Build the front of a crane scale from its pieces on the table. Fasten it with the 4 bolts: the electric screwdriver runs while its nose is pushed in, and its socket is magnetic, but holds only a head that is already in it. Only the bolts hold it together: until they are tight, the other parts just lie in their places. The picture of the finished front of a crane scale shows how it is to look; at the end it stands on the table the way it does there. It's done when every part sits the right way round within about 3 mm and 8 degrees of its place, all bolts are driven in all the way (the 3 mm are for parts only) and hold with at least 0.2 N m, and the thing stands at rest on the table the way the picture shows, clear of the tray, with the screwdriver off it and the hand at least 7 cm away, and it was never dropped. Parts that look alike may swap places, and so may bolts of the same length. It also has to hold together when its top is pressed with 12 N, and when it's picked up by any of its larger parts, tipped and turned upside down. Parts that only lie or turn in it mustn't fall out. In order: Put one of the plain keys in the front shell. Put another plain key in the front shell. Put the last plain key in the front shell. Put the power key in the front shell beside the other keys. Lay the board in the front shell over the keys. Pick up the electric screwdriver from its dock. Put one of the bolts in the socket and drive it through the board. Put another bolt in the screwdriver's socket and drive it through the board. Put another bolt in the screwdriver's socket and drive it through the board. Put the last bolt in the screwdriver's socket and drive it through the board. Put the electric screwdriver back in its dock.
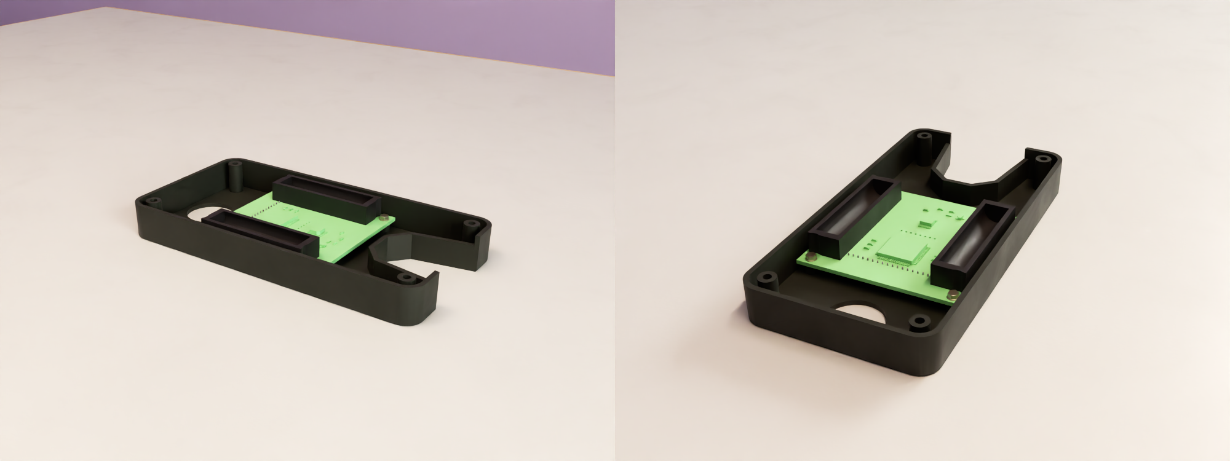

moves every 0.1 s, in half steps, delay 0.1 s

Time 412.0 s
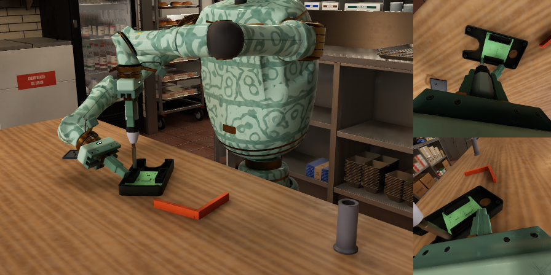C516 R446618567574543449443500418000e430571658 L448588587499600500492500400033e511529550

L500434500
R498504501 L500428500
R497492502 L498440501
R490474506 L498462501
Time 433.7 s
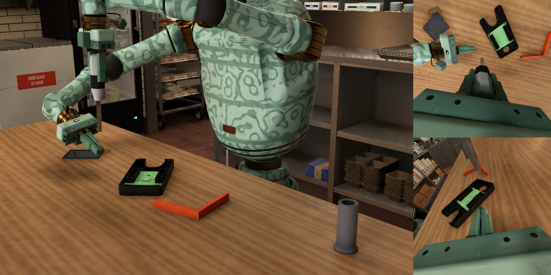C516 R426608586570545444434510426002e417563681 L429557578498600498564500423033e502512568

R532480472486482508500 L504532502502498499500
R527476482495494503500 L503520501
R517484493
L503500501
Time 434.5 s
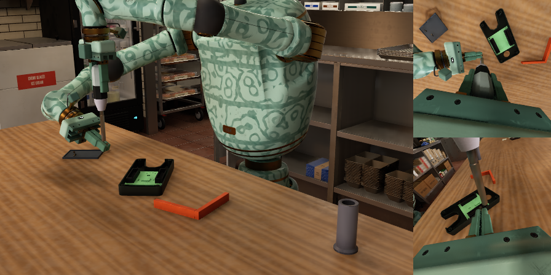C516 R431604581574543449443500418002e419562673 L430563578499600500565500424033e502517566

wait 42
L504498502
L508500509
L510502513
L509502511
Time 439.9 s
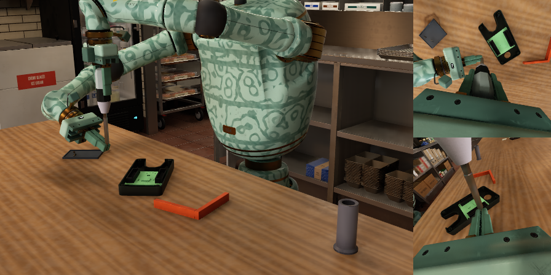C516 R431604581574544449443500418002e419562673 L431566580499600500557500418033e503518564

L503498501497552499500
R501496502 L501498502499552498500
L501498502500554500500
L501500502498554501500
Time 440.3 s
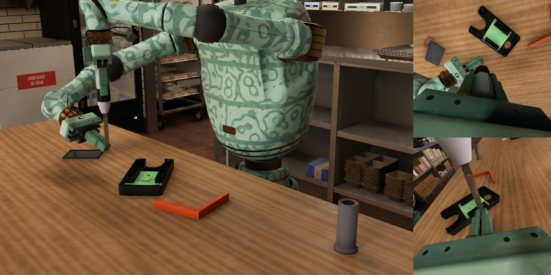C516 R432604581574544449443500418002e419562673 L432566580499600500527500404033e502521564

L500498500500552500500
L500498500500552500500
L502500499500552500500
L502500499500552500500
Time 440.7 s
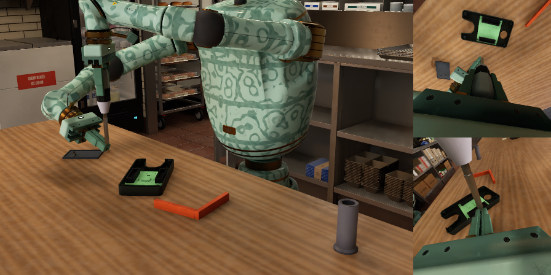C516 R431604581574544449443500418002e419562673 L431566580500600500482500402033e501524564

L503498501500552500500
L502498503498552501500
L501496502500552500500
L500498500500552500500
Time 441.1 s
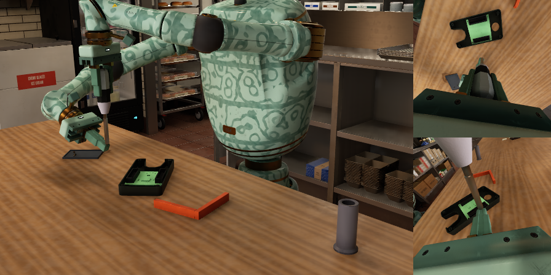C516 R431604581574544449443500418000e419562673 L432566580500600500446500416033e501527564

L500498500500542500500
L501498502500522500500
L501498502500506500500
hold
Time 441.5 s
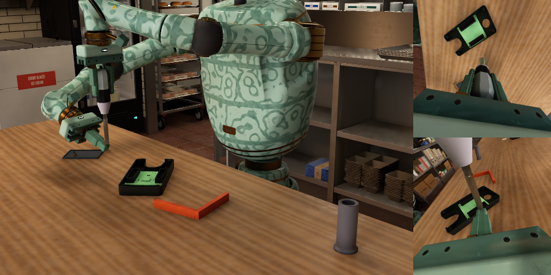C516 R431604581574544449443500418000e419562673 L431566580500600500424501435033e500529564

hold
hold
R502498499500500500514
R502498499500500500513
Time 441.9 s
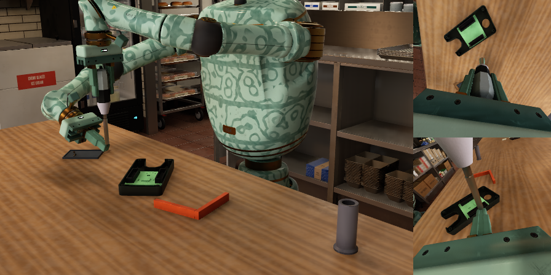C516 R431604581574544449443500418000e419562673 L431566580500600500424501435033e500529565

hold
L503496501
hold
hold
L501494502
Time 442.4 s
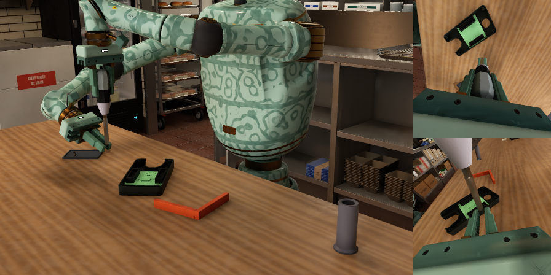C516 R431604580574543449443500418013e419562673 L431566580500600500424500435033e500529564

hold
L503492501
L503488501
L501484502
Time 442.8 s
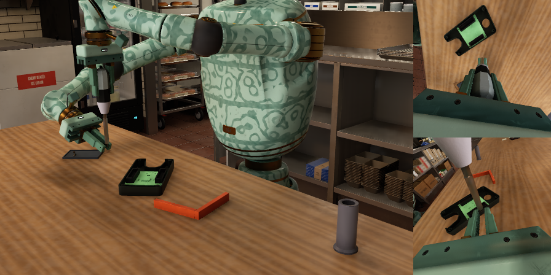C516 R431604580574543449443500418013e419562673 L431566580500600500424500435033e500529564

L501480502
L503478501
hold
hold
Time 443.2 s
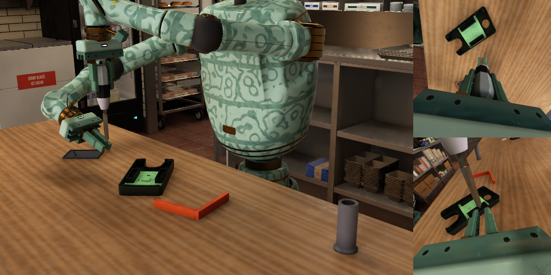C516 R431604581574543449443500418013e419562673 L432563580500600500424500435033e500526565

L500496500
hold
hold
hold
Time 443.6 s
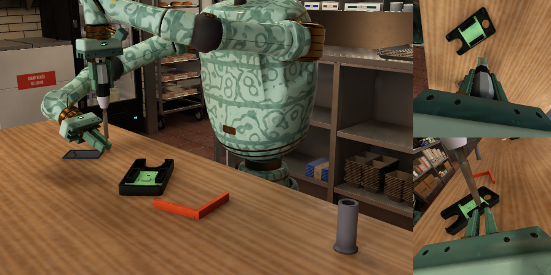C516 R431604580574543449443500418013e419562673 L431562580500600500424500435033e500526565

hold
hold
hold
hold
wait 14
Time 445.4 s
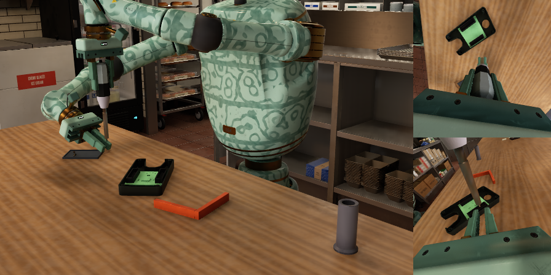C516 R431604580574543449443500418013e419562673 L431562580500600500424500435033e500526565

hold
hold
hold
hold
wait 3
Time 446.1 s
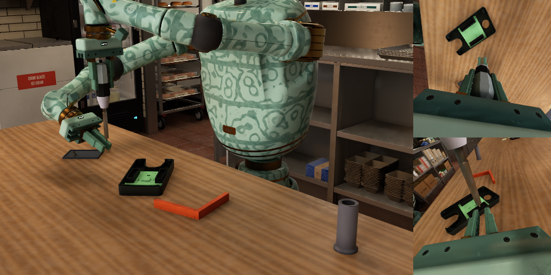C516 R431604580574543449443500418013e419562673 L431562580500600500424500435033e500526565

hold
hold
hold
hold
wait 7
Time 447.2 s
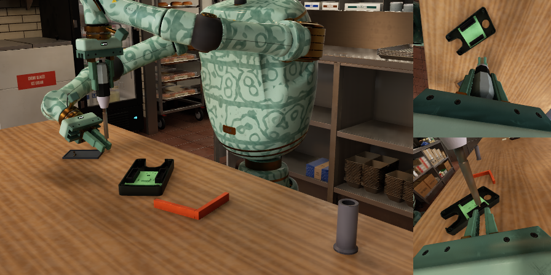C516 R431604580574543449443500418013e419562673 L431562580500600500424500435033e500526565

hold
hold
hold
hold
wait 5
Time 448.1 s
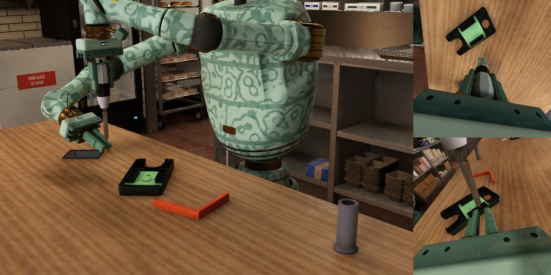C516 R431604580574543449443500418013e419562673 L431562580500600500424500435033e500526565

hold
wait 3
R495500508 L510500497500496500500
R481500516 L524504490500486500500
R491504524500500500497 L548512479500472500500
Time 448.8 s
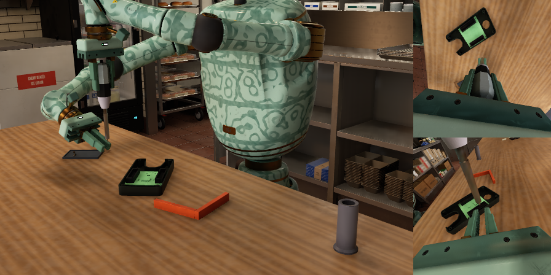C516 R430604581574543449443500418013e419562673 L433563580500600500426500433033e501526564

R525508530 L573518466500458500500
R561512532501498502500e492506553 L591522458502450499500
R584508527 L597522456502446499500
R595508523500498500497 L596522457502444499500
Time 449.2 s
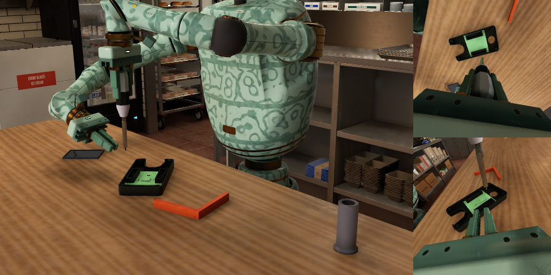C516 R437606587574544449443500418010e417563681 L448567572499600500450499413033e513527549

R598512524500500500500 L593520457501442497500
R598514521500500500495 L580526462501450497500
R599516514 L560538472500464500500
R587522502 L535544481500478500500
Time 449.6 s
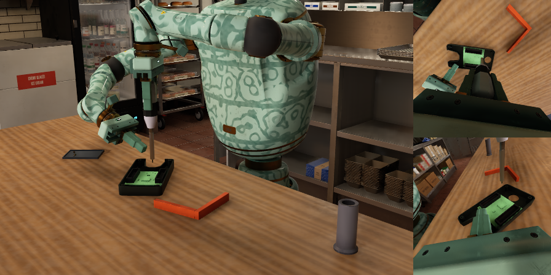C516 R458609591574545449443500418000e417566689 L465573564499600500486500401033e531526535

R568528490 L514540492e513532490
R550528482 L502524499
R538524482e510510471 L500508500
R524516486
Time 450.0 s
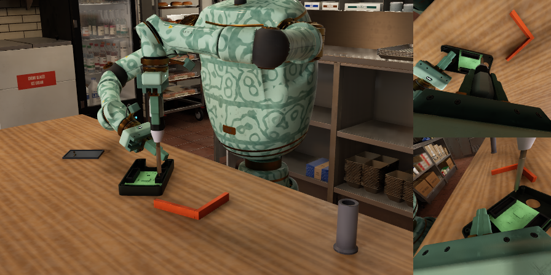C516 R472615589574544450444501417000e420571686 L468581562499600500492500400033e535532533

R512506493
L501498502
hold
hold
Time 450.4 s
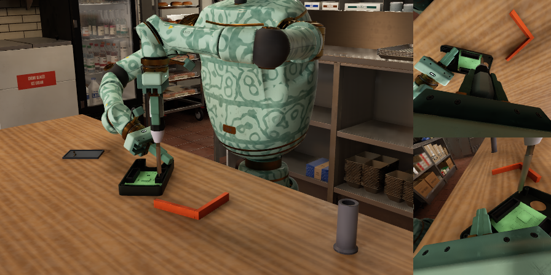C516 R474617587574544450444500417000e421572683 L468581562499600500492500400033e535532533

hold
hold
hold
hold
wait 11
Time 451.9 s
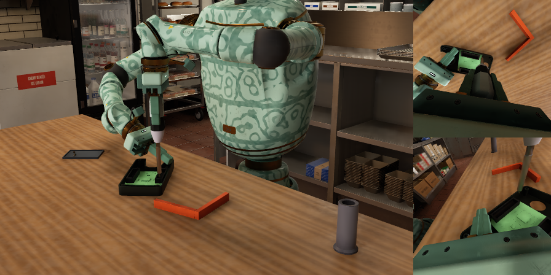C516 R474616587574544450444500417000e421572683 L468581562499600500492500400033e535532533

hold
hold
hold
hold
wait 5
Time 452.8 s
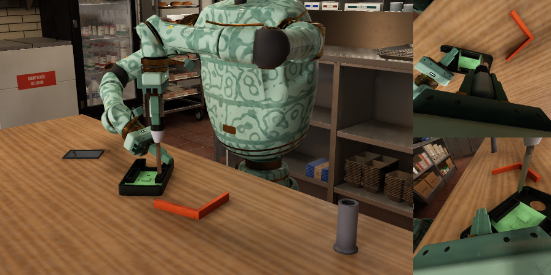C516 R474616587574544450444500417000e421572683 L468581562499600500492500400033e535532533

hold
hold
hold
hold
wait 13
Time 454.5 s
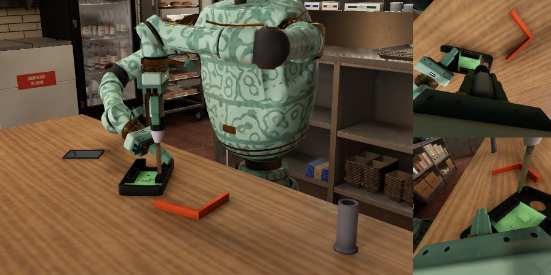C516 R474616587574544450444500417000e421572683 L468581562499600500492500400033e535532533

hold
hold
hold
hold
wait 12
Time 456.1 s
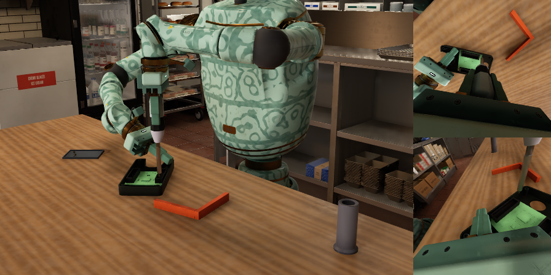C516 R474616587574544450444500417000e421572683 L468581562499600500492500400033e535532533

hold
L501498502
L501506502
R499500503 L500514504
R499502503 L500516504
R499504503 L501512502500498500500
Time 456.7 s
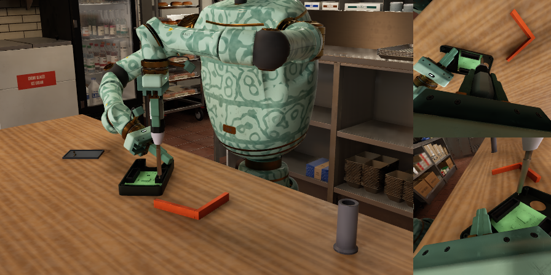C516 R474616587574544450444500417000e421572683 L468582562499600500492500400033e535533533

R501506502 L503510501
R504508502 L501508502
R503508501 L501506502
R501506502 L502504503
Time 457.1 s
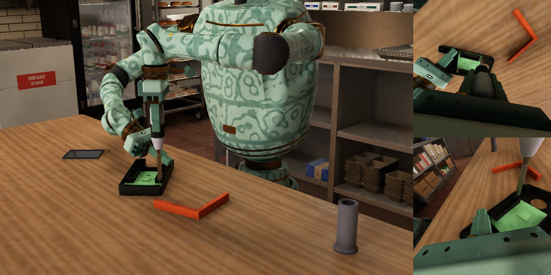C516 R474618588574544450444500417000e421572684 L468586562499600500493500400033e535535533

R501508502 L503502505
R501508502501500502500 L501500506
L504498507
R501510502
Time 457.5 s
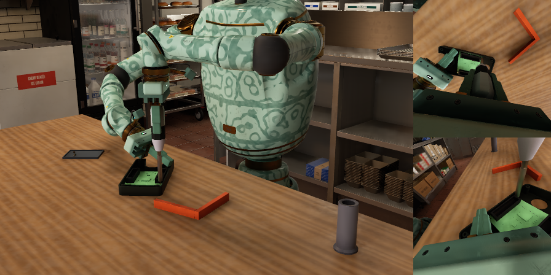C516 R474618588574544449444500417000e421573684 L468587563499600500493500400033e535536533

L505496504
hold
L499498503
hold
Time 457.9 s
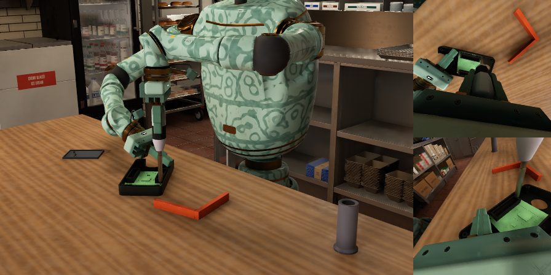C516 R474618588574544449444500417000e421573684 L469587563498600499493498400033e535536532

L499498503
L498498501
L499498498
L501498497
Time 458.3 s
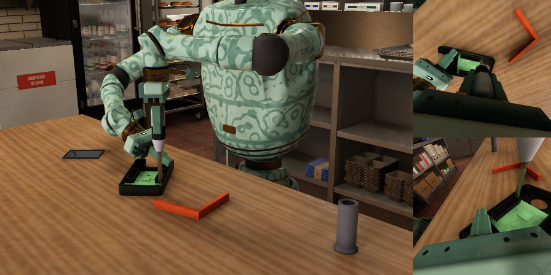C516 R474618588574544449444500417000e421573684 L469588563499600499493499400033e535536533

hold
L502496499
hold
hold
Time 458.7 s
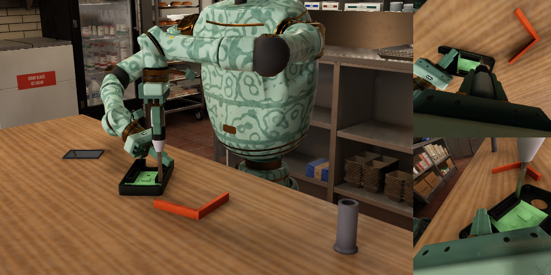C516 R474618588574544449444500417000e421573684 L469588563499600500493500400033e535536533

hold
hold
hold
hold
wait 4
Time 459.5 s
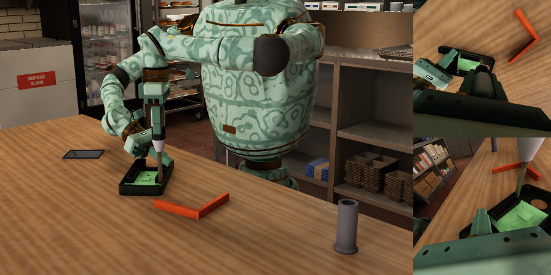C516 R474618588574544449444500417000e421573684 L469588563499600500493500400033e535536532

hold
hold
hold
hold
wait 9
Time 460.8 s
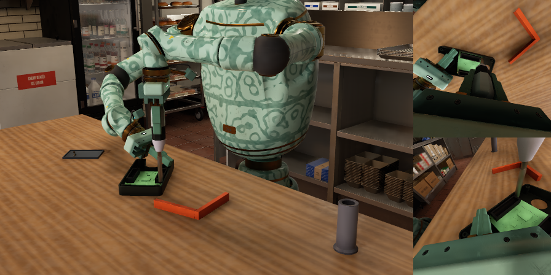C516 R474618588574544449444500417000e421573684 L469588563499600500493500400033e535536532

hold
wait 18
L500500500
L500504500
L500510500
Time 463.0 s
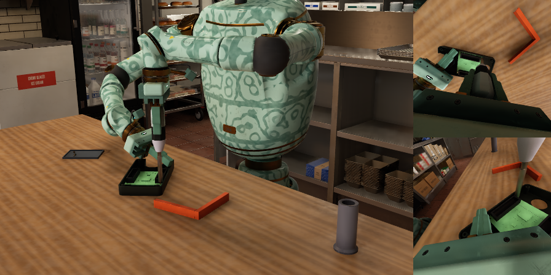C516 R474618588574544449444500417000e421573684 L469588563499600500493500400033e535536532

L500512500
L502514499
hold
hold
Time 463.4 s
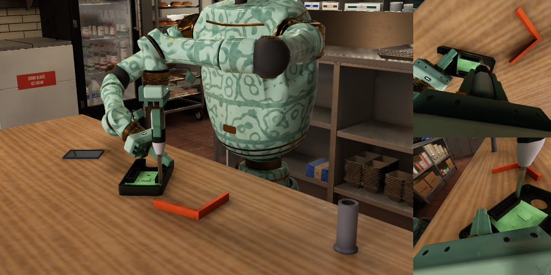C516 R474618588574544449444500417000e421573684 L469589563499600500493500400033e535537533

L500508500499500498500
L500510500
hold
hold
